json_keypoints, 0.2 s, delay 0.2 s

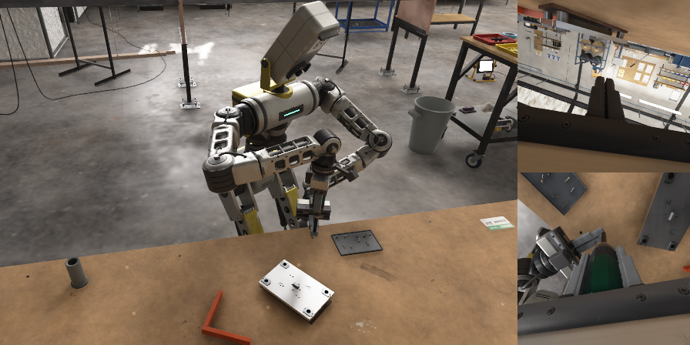R 400 -160 211, 0 1 -100, 52 -85 0, 35. L 393 -153 89, 70 -70 -12, 71 71 0, 1. Base. Camera 944 -883 925, -62 55 -57, 65 76 2
{"right": {"points": [399.8, -160.7, 331.0, 385.8, -136.5, 211.2, 414.5, -183.2, 210.9]}, "left": {"points": [308.6, -68.2, 103.1, 400.3, -145.0, 88.6, 385.2, -160.1, 88.6]}, "base": [0.0, 0.0, 0.000]}

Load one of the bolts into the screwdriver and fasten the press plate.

{"right": {"points": [399.4, -160.9, 332.1, 388.1, -141.1, 212.1, 411.9, -179.3, 212.0]}, "left": {"points": [307.7, -68.2, 104.8, 398.9, -145.6, 91.4, 384.7, -159.7, 91.4]}}
